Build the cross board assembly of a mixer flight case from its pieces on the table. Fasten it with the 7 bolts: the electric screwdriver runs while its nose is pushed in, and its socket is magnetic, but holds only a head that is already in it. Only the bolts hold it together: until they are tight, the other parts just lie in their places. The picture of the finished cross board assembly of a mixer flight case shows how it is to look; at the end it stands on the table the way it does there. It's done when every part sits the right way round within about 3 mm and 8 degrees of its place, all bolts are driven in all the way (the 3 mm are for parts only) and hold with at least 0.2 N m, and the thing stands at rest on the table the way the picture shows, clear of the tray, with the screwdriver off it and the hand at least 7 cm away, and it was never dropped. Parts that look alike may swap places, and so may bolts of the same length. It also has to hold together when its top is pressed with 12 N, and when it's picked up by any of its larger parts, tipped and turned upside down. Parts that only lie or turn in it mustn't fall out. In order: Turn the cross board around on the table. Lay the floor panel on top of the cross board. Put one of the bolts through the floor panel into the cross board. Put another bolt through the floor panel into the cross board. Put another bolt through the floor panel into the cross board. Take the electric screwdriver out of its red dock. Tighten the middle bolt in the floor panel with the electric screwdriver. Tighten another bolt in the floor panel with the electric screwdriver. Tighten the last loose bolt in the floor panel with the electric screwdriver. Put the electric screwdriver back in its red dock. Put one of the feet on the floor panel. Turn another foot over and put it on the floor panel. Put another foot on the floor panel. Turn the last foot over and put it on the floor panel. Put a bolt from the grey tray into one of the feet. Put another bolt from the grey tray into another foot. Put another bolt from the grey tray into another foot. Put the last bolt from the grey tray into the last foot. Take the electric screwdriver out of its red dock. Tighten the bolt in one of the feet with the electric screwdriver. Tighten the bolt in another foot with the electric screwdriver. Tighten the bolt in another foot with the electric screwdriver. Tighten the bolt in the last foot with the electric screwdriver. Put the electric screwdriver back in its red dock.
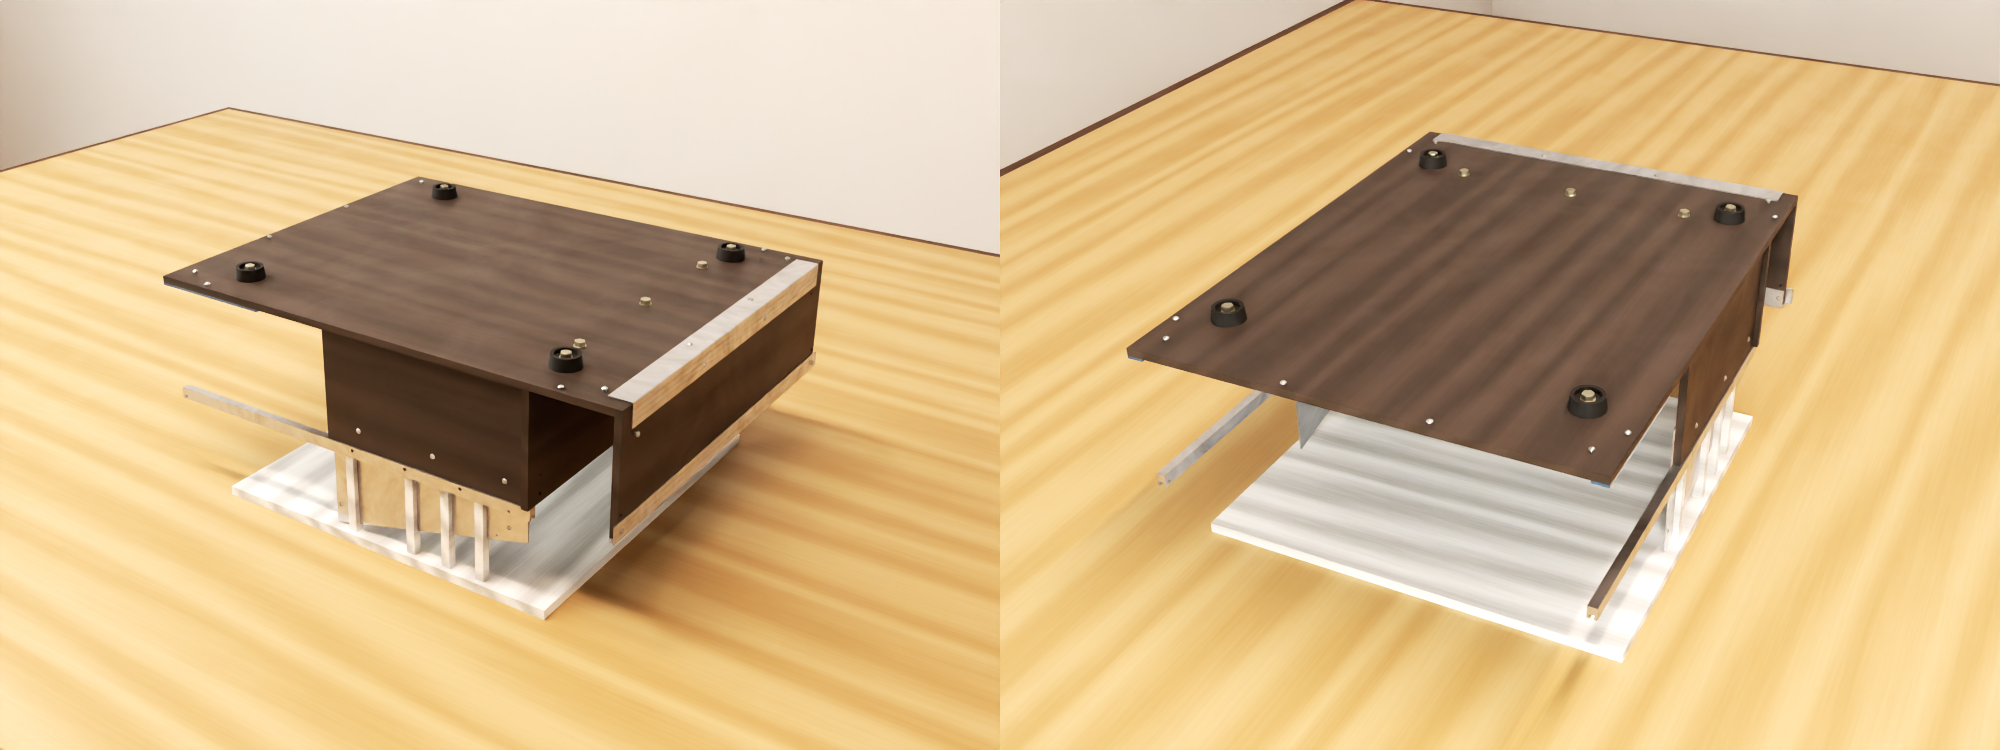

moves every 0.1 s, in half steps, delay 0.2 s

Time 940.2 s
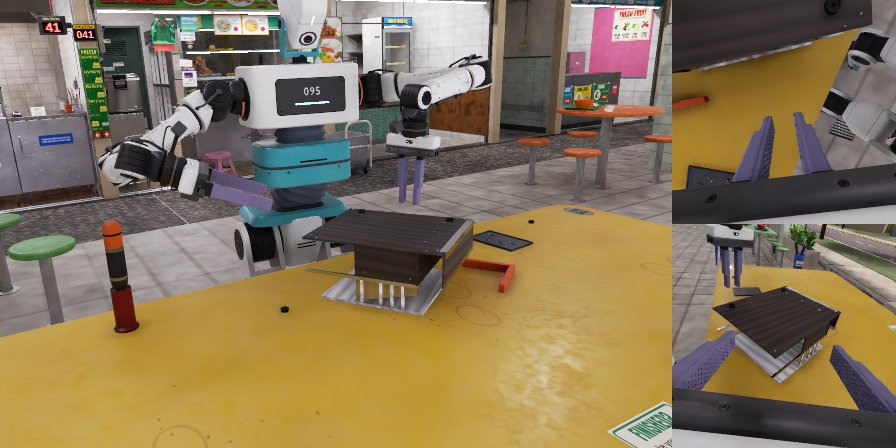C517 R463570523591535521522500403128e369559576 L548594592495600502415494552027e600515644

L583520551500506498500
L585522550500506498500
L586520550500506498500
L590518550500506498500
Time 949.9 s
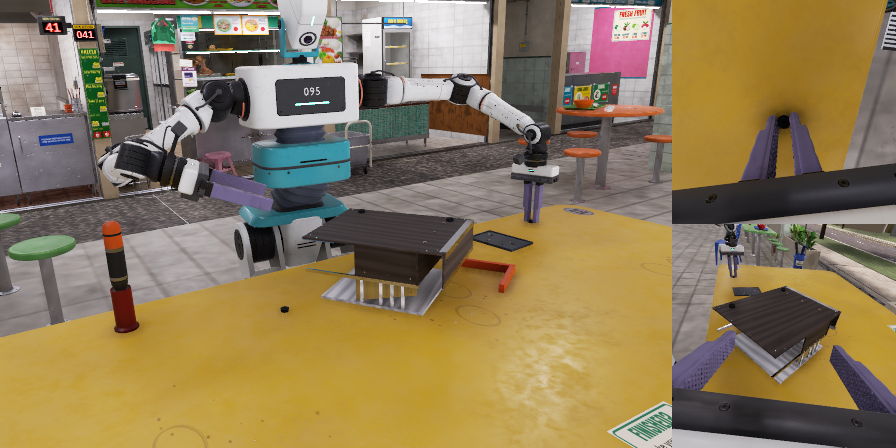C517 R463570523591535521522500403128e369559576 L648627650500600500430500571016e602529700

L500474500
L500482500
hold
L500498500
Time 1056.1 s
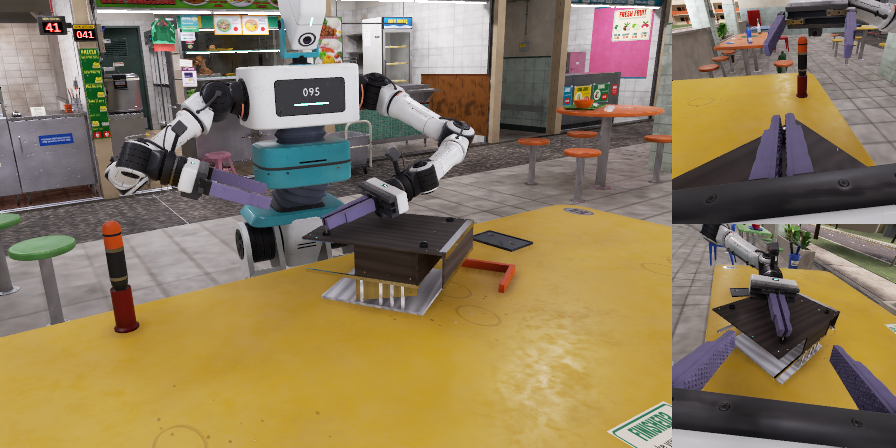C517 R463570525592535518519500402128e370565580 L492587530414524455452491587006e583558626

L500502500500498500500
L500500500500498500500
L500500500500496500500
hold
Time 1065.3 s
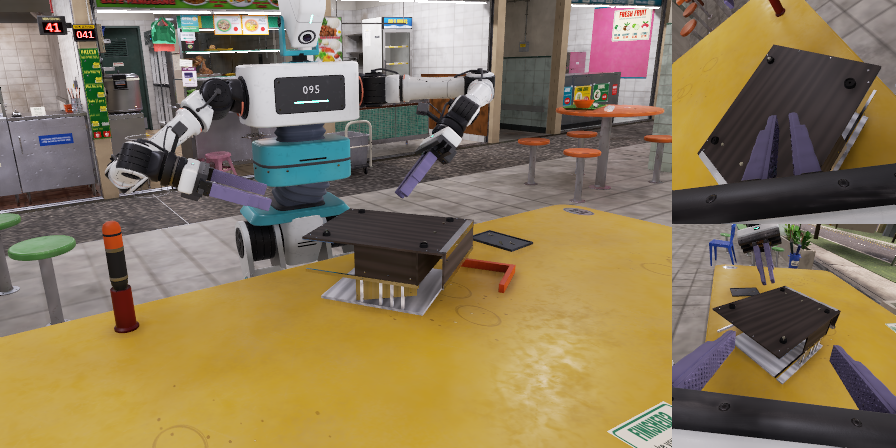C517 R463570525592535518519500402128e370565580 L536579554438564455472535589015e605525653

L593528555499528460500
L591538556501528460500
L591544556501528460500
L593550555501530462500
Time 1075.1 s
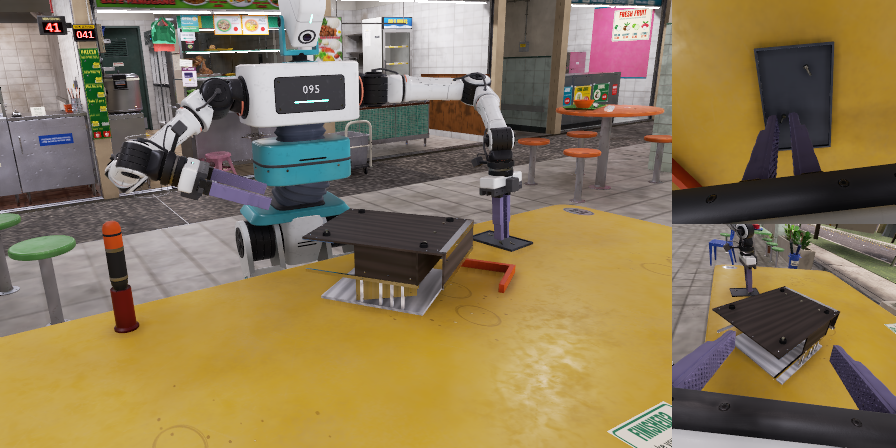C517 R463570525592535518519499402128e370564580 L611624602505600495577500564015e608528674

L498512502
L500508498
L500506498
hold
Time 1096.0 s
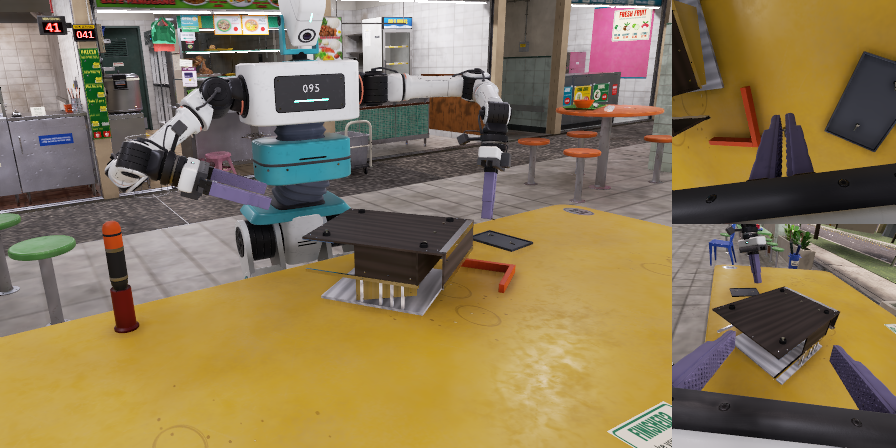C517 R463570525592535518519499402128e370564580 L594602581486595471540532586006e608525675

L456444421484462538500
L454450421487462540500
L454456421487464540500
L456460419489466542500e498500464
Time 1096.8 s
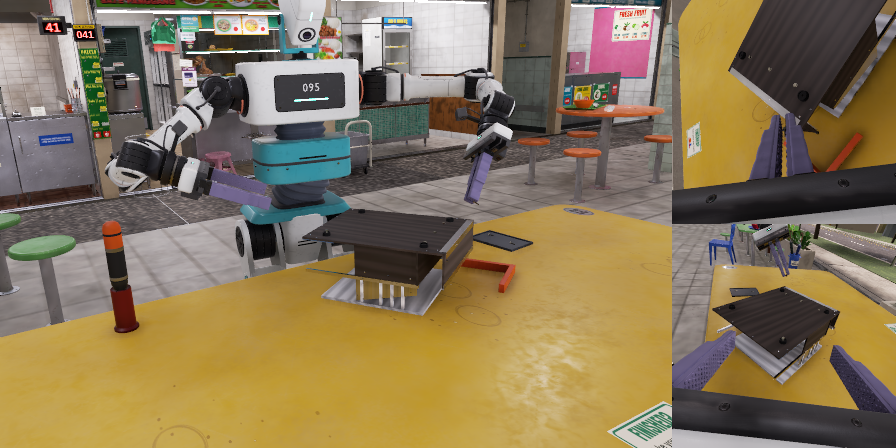C517 R463570525592535518519499402128e370564580 L574582546461571441466549580006e607525662

L451496411496474549500
L453506409496476551500
L455510409496480551500
L459512412497482547500
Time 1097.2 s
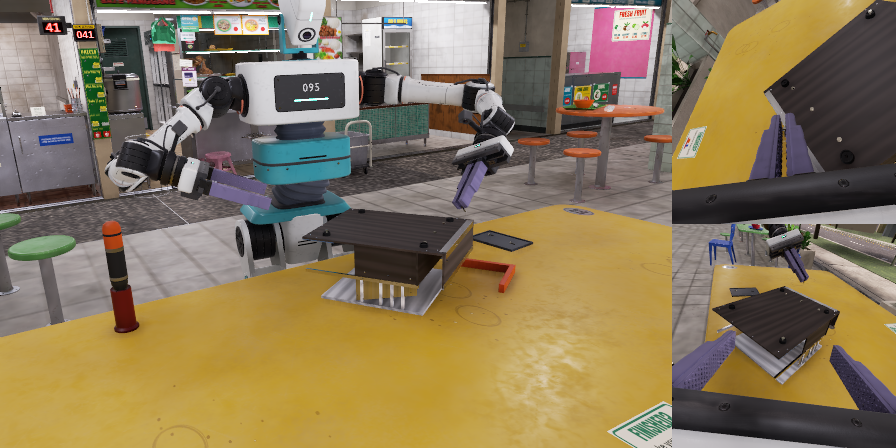C517 R463570525592535518519499402128e370564580 L563579527451553430436533569006e604532649

L462512420499484542500
L468512437498488536500
L477510456499492528500
L485506472498496518500
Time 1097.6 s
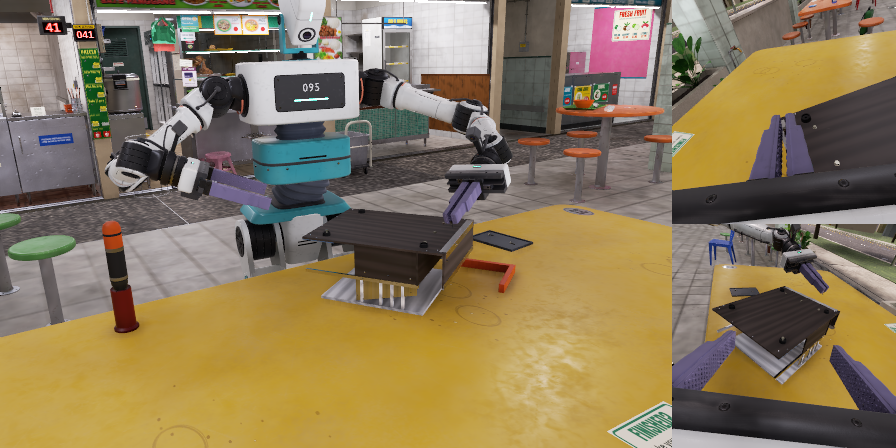C517 R463570525592535518519499402128e370564580 L554582509445534423421508560006e595545635

L489504479499498512500
L494504485499498508500
L495502489499498506500
L495502493500498504500
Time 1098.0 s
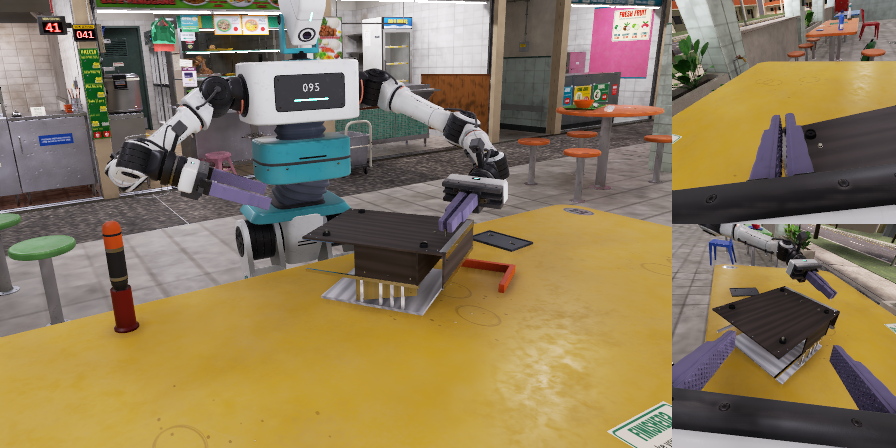C517 R463570525592535518519499402128e370564580 L551583503444526422418497558006e588552629

L497502494
hold
L500500498
hold
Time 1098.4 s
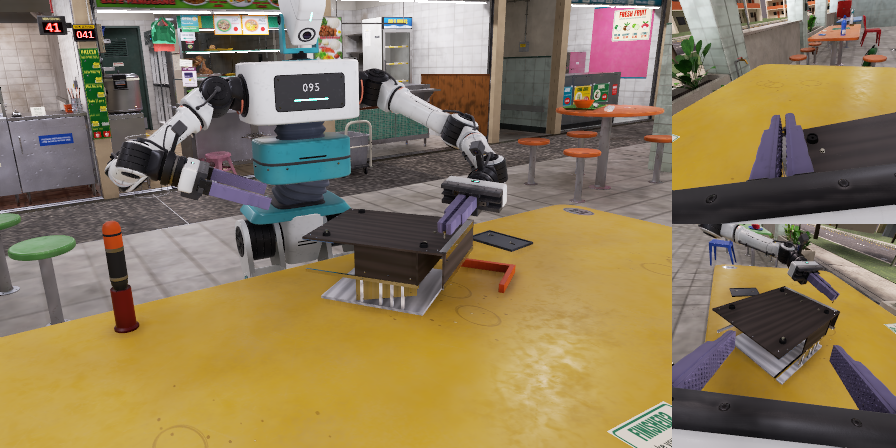C517 R463570525592535518519499402128e370564580 L551583501444525421418495557006e586554628

hold
hold
L500500500500500502500
hold
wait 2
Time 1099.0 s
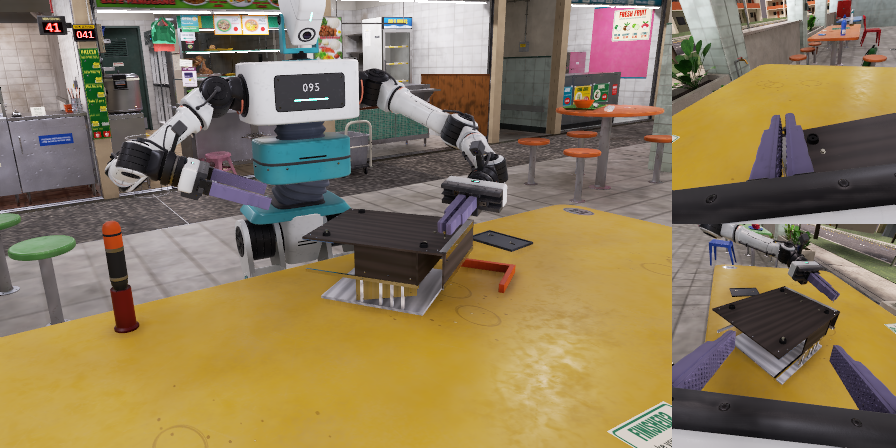C517 R463570525592535518519499402128e370564580 L551583501444525421418495557006e586554627

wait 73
L498500502
L489502505500502500500
L477504511500504500500
L469506514498506500500
L467506514498506502500
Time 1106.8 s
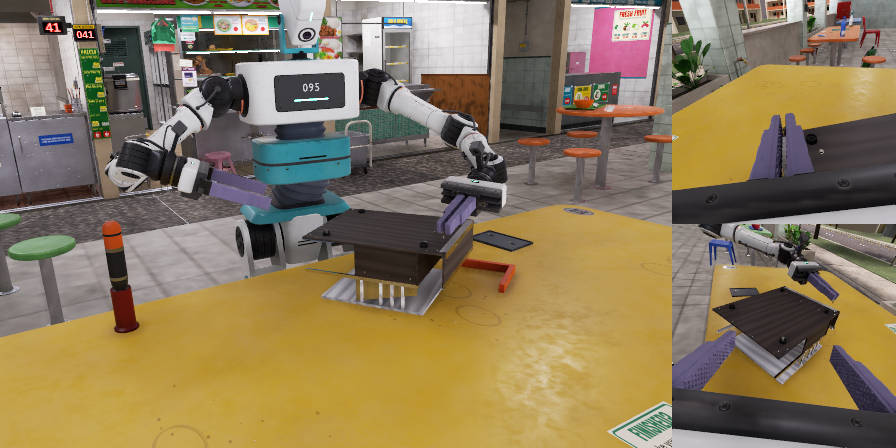C517 R463570525592535518519499402128e370564580 L550583501443524421418494557006e586554628

L473504511500504502500
L479504509500504500500
L487506506
L492508501
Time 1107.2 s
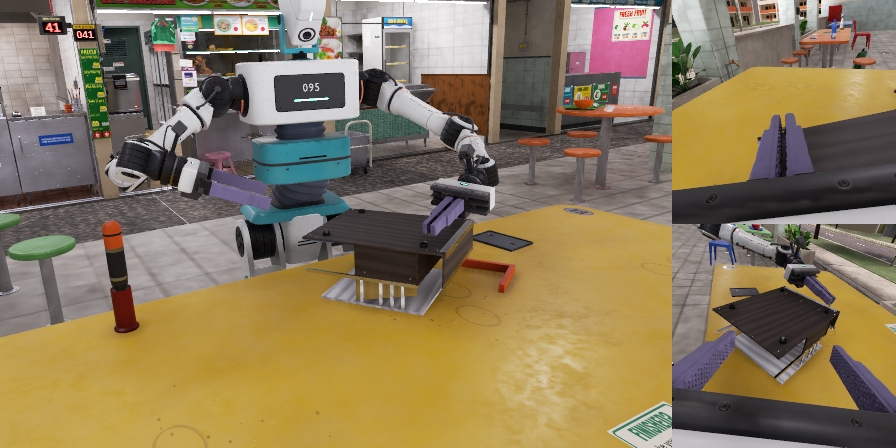C517 R463570525592535518519500402128e370564580 L543585504440523423420494560006e586556629

L496506500
L498504500
L500504500
L502504500
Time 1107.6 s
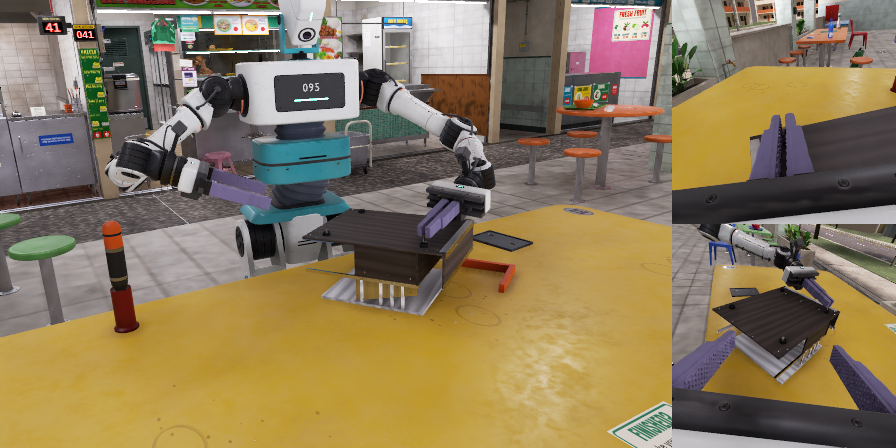C517 R463570525592535518519500402128e370564580 L541586505439523424421494561006e586557629

hold
L500502500
hold
hold
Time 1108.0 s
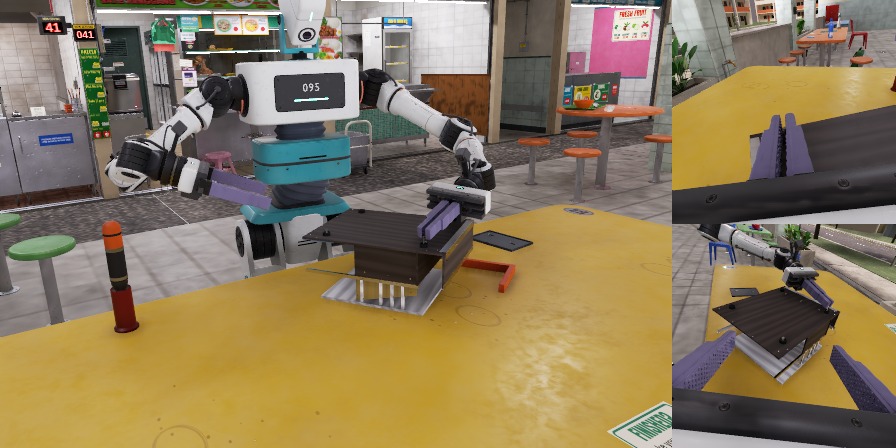C517 R463570525592535518519499402128e370564580 L541587505439523424421494561006e585557629

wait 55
L500500498500498500500
hold
L500502500500496500500
hold
hold
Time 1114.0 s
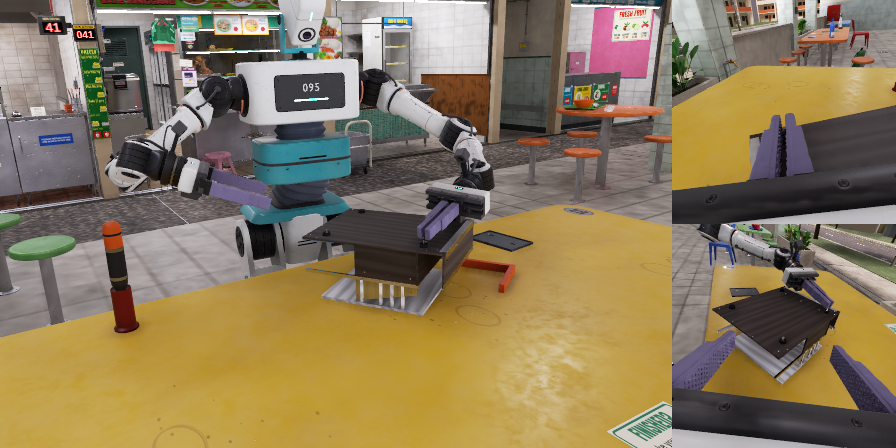C517 R463570525592535518519499402128e370564580 L541587504440523424421494561006e585557629

L500500500500498500500
L500500500500496500500
hold
L500500500500498502500
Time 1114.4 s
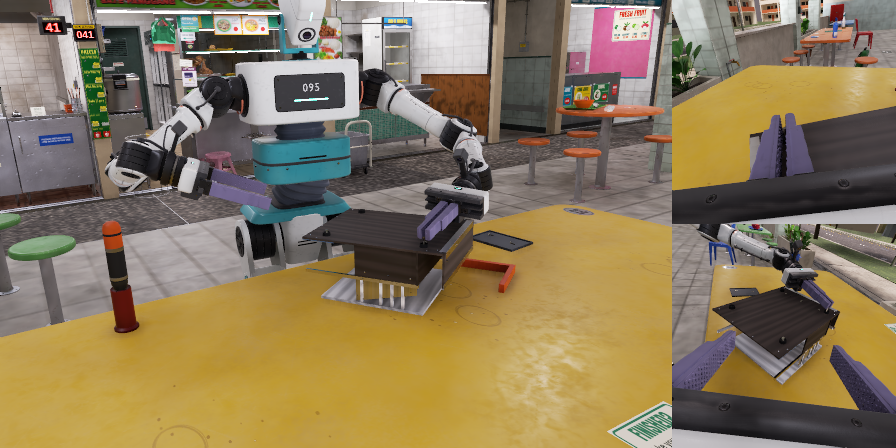C517 R463570525592535518519500402128e370564580 L541587504441523422420494559006e586557630

L500502500500496502500
L500502500500496500500
hold
L498500500500498500500
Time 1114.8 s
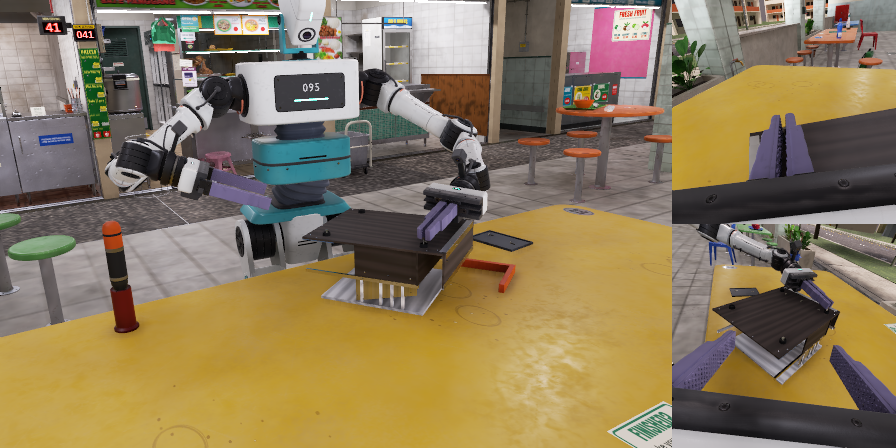C517 R463570525592535518519500402128e370564580 L541587505443523421418494557006e586558631

hold
L500500500500496500500
hold
L502502500500498500500
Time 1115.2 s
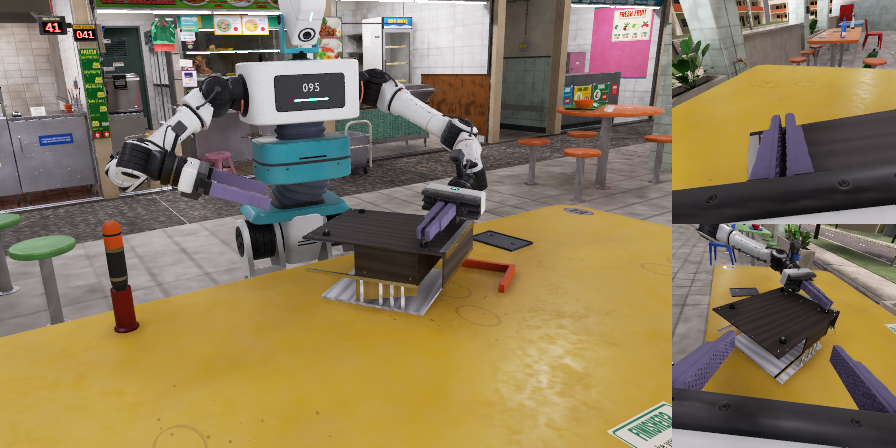C517 R463570525592535518519499402128e370564580 L541587505445523420417494556006e587558632

L502502500500498500500
hold
L500500500500498500500
L502502498
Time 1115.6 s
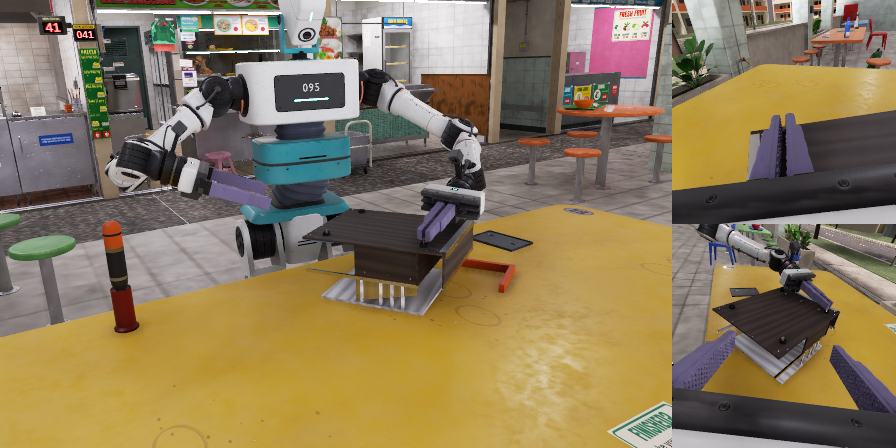C517 R463570525592535518519500402128e370564580 L541588504446523419416494554006e587558632

hold
L500504500
hold
L500502500
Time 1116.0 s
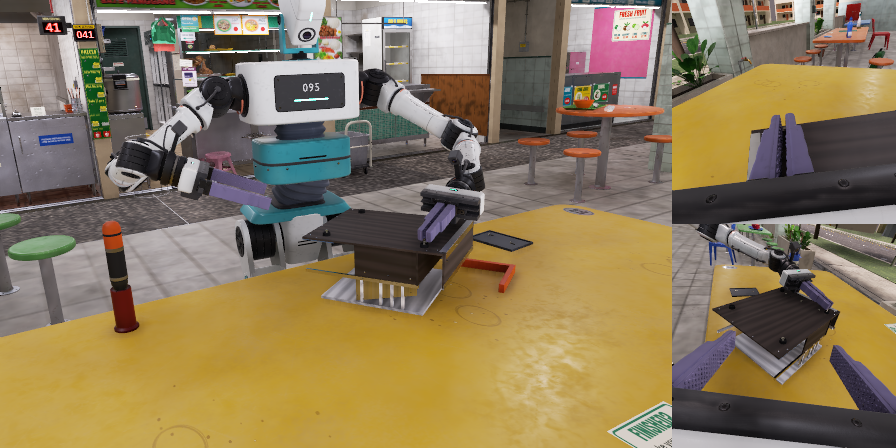C517 R463570525592535518519499402128e370564580 L541588504447523418415494553006e587558632

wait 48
L500500500500500500514
L500500500500500500506
hold
hold
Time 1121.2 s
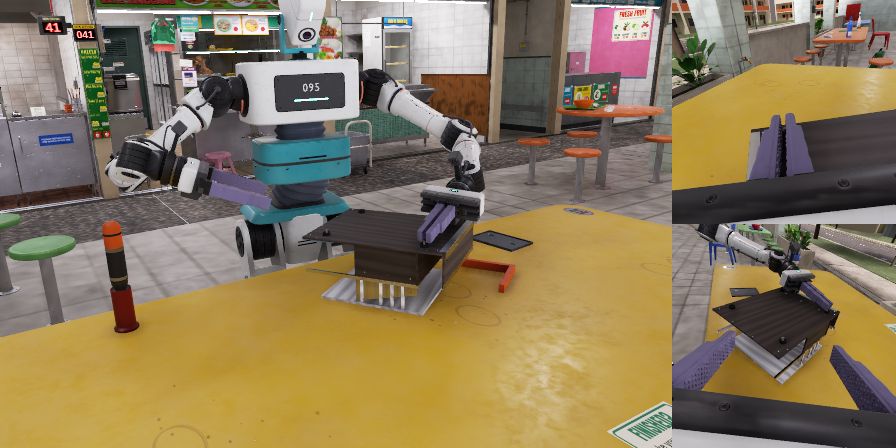C517 R463570525592535518519499402128e370564580 L541588504447523418415494553006e587558632

hold
hold
hold
L500490500
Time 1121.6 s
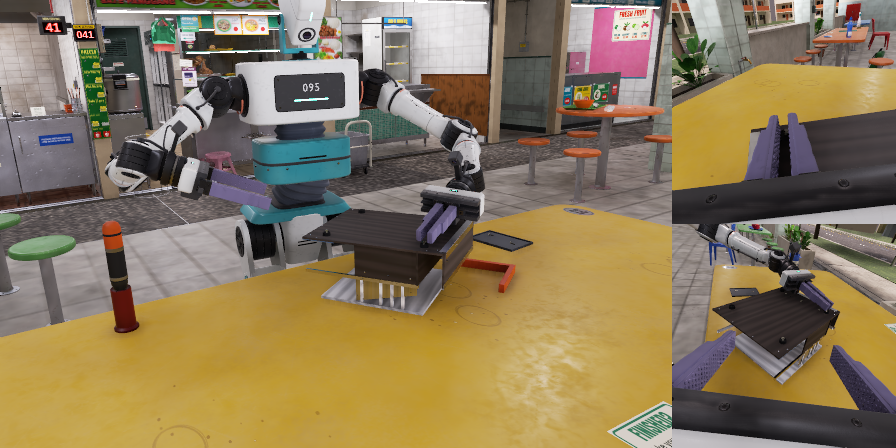C517 R463570525592535518519499402128e370564580 L541588504447523418415494553012e587558632

L502476502
L509470511500500498500
L519474522501500494500
L526480529502504484500
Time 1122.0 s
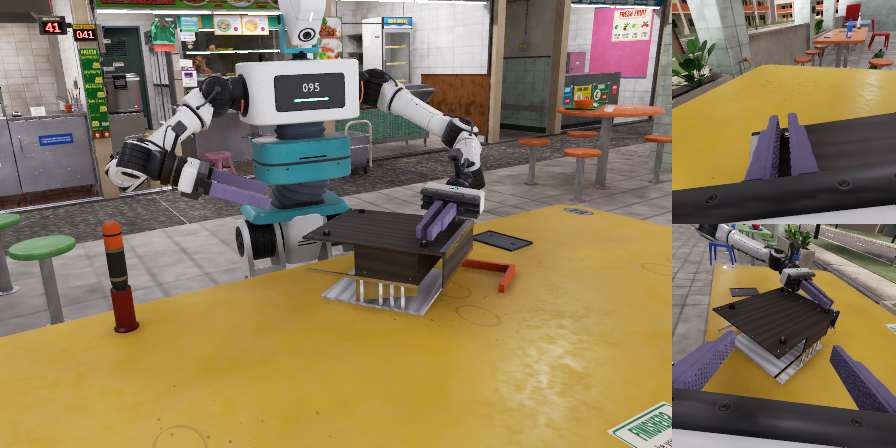C517 R463570525592535518519500402128e370564580 L542586504447523418415494553012e588557632

L528486535501506472500
L538488550501510460500
L552486566502514451500
L564486577504516449500
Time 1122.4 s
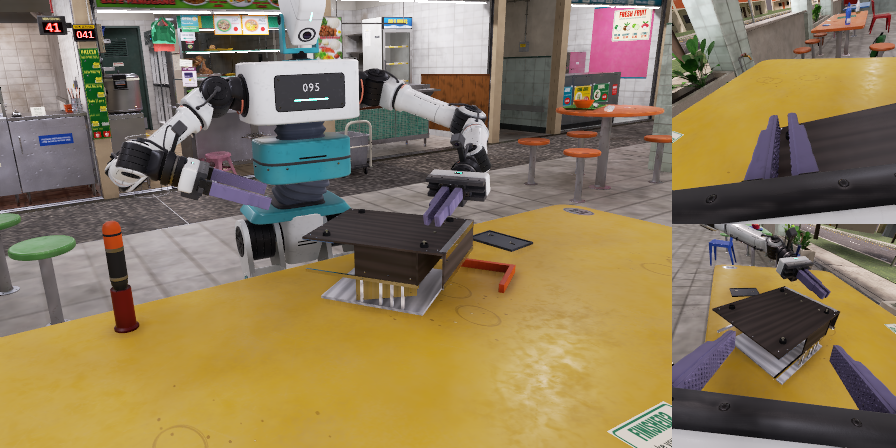C517 R463570525592535518519500402128e370564580 L547581510449530419416504554012e595547637

L566490581506520449500
L568494581506522451500e523438556
Re500500498 L568498581506524451500
L566506581508526451500e514468551
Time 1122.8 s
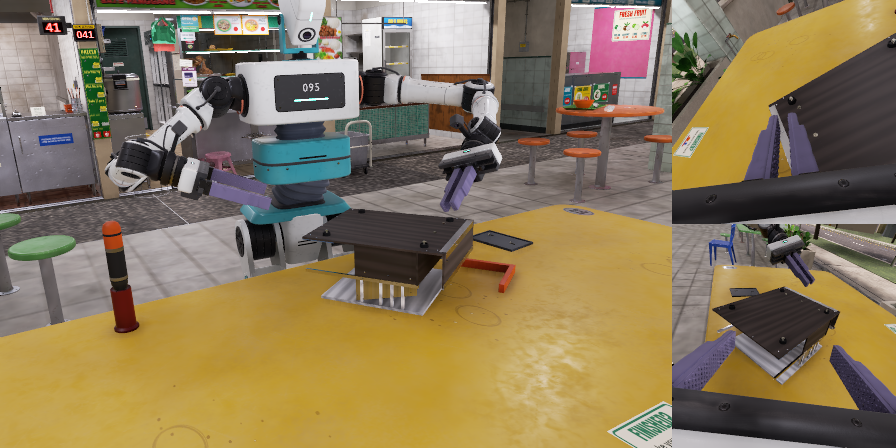C517 R463570525592535518519499402128e370564580 L557579524454547424427529562012e604530648

L566516579510528452500
L563518575509530455500
L561528575511532456500
L561534571513532458500
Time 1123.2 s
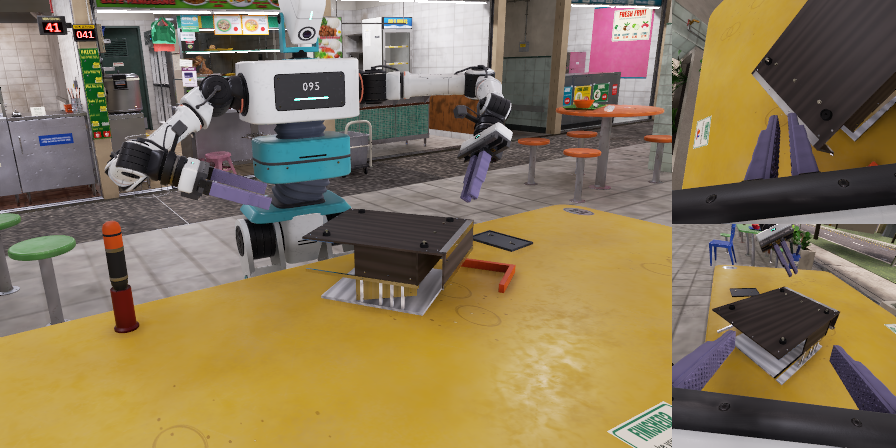C517 R463570525592535518519499402128e370563580 L574579543463567436458549576012e607522660

L559538570513534460500
L557544570516536462500
L559550570516538462500e499494512
L559556570518538464500
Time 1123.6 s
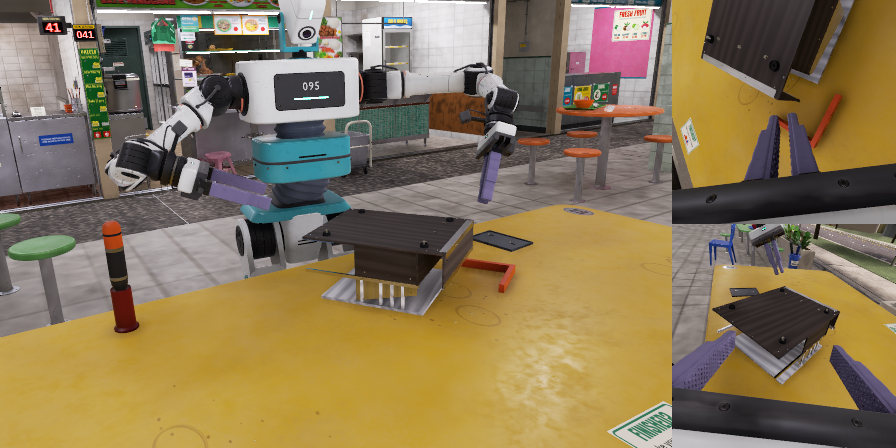C517 R463570525592535518519500402128e370563580 L587586559473582450494551586012e608522667

L557560570518538468500
L557562570519538470500
L559560570521540471500
L558558568523540473500
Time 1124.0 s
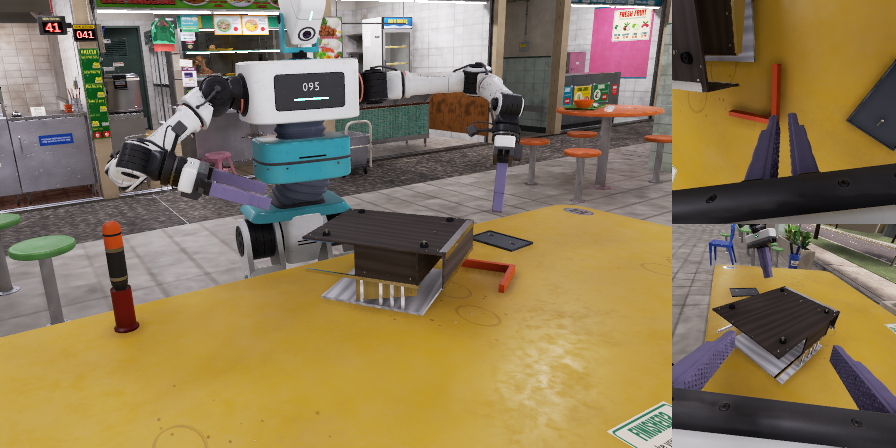C517 R463570525592535518519499402128e370563580 L600598574485593467531537588012e608521670

L556558564523540473500
L547550553521538477500
L537536538518532484500
L527526525513520488500
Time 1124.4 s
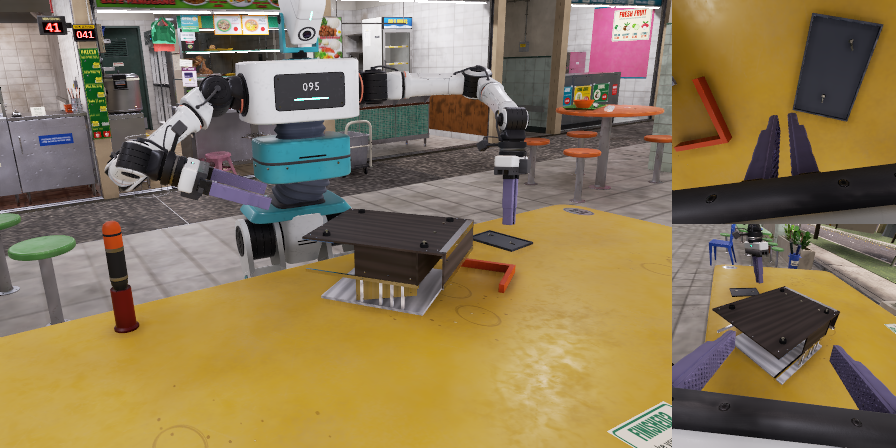C517 R463570525592535518519499402128e370563580 L612611589497599485562514577012e608523671

L518522520507510493500
L512518515
L509516511
L507514505
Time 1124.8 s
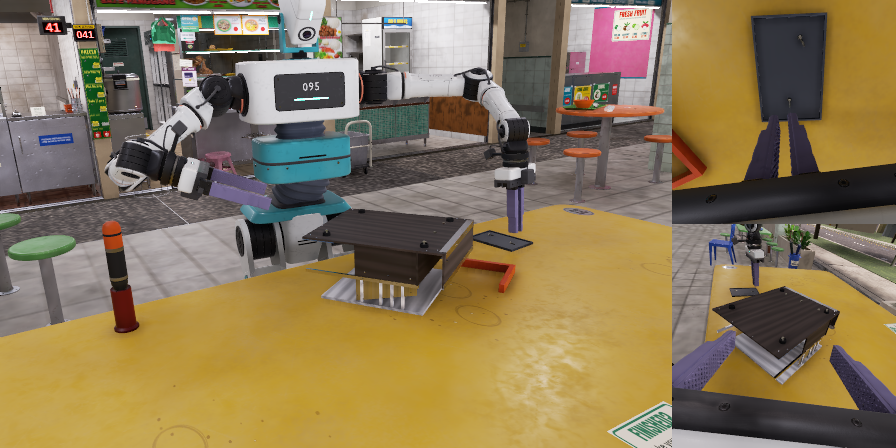C517 R463570525592535518519500402128e370563580 L618618596504600495575500566012e608525669

L502510500
L500506498e499494494
Re502504498 L500504500
L500504500e500498498
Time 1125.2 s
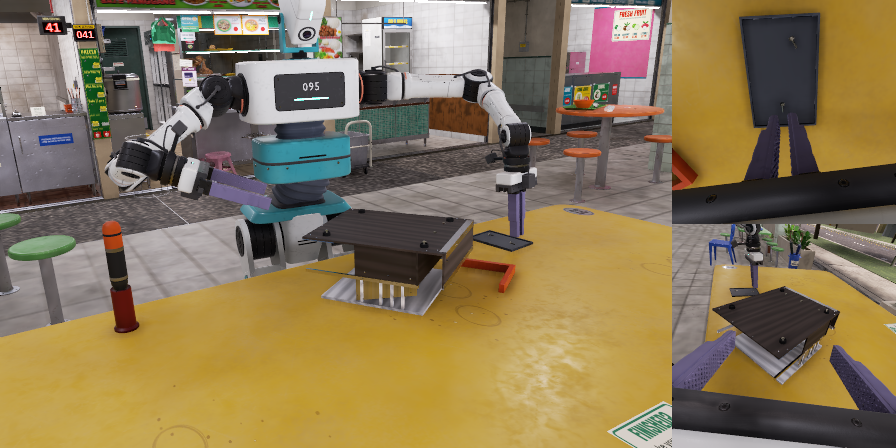C517 R463570525592535518519499402128e370563580 L620621597504600495575500566012e608526670

Re500506498
Le500494498
Re500504498
L500498500e500494498
